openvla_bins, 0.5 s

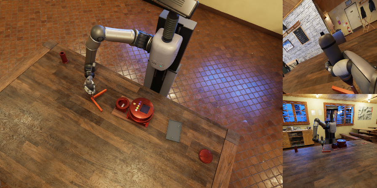R -301 -17 1154, 68 72 -14, -69 57 -43, 0, tips 14 42 100, 17 49 105, 3 47 104, -10 46 102. Base. Camera 1168, 10 -51 -85

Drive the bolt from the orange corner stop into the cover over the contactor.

133 117 110 128 128 128 0 128 128 128 128 128 128 128 128 128 128 128 128 128 128 128
